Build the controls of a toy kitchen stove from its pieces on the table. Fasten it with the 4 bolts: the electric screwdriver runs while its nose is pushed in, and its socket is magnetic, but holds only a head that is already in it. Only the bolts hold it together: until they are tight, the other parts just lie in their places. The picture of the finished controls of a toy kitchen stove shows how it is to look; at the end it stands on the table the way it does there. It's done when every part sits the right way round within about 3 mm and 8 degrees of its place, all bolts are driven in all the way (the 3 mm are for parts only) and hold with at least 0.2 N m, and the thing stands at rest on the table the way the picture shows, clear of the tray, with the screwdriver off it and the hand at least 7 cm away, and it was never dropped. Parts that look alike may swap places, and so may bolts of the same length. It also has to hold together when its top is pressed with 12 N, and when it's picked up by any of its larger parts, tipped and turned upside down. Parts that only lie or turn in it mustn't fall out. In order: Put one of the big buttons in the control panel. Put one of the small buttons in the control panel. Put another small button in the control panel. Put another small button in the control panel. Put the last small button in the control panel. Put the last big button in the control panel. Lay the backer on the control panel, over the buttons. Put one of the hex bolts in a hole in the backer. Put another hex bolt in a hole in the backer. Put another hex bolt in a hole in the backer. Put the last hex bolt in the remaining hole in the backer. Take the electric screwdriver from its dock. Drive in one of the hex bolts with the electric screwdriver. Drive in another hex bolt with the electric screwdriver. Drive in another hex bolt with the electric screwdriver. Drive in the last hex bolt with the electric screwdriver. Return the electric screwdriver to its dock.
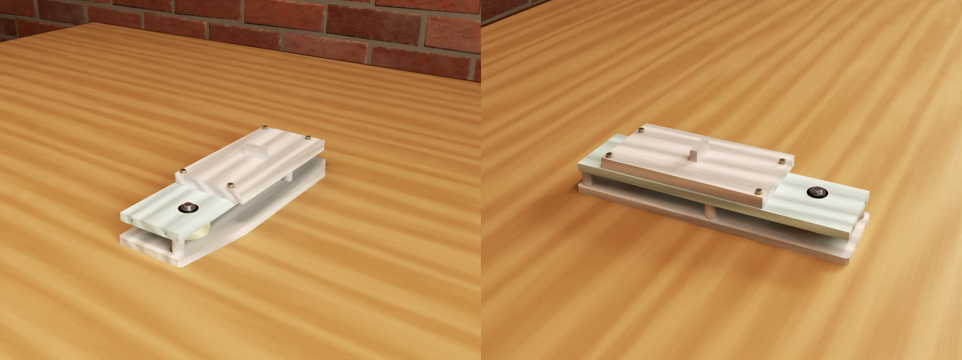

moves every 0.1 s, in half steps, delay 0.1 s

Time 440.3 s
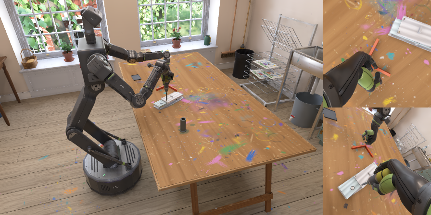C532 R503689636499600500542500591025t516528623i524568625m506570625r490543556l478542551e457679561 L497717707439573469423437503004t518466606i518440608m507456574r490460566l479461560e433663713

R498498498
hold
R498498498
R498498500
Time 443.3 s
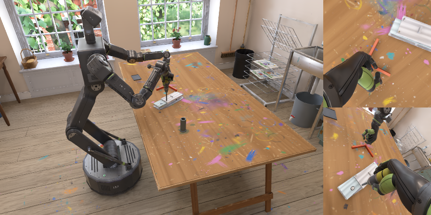C532 R503691636499600500542500591025t516528623i524568625m506570625r490543556l478542551e457679559 L497717707439573469423437503004t518466606i518440608m507456574r490460566l479461560e433663713

R496510497
hold
R498512498
hold
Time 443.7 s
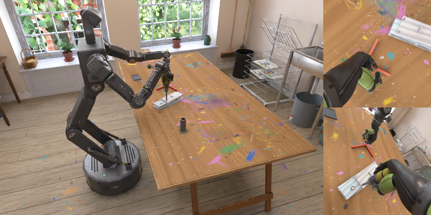C532 R503691636499600500542500591025t516528623i524568625m506570625r490543556l478542551e457679559 L497717707439573469423437503004t518466606i518440608m507456574r490460566l479461560e433663713

hold
hold
hold
hold
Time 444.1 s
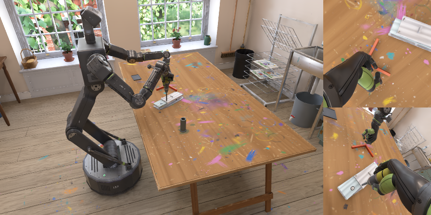C532 R503691636499600500542500591025t516528623i524567625m506570625r490543556l478542551e457679559 L497717707439573469423437503004t518466606i518440608m507456574r490460566l479461560e433663713

hold
hold
R496512497
hold
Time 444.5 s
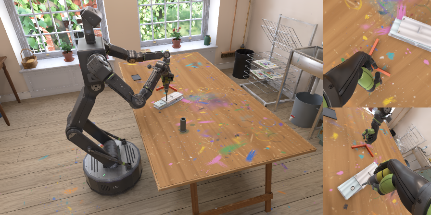C532 R503692636499600500542500591025t516528623i524567625m506570625r490543556l478542551e457679559 L497717707439573469423437503004t518466606i518440608m507456574r490460566l479461560e433663713

hold
hold
hold
hold
